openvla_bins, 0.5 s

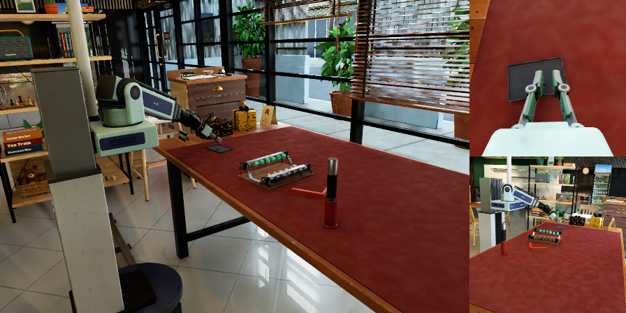R -94 -93 1999, 66 47 58, 53 25 -81, 17. Base. Camera 593, -4 -95 -31

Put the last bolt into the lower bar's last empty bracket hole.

125 141 134 128 128 128 45 128 128 128
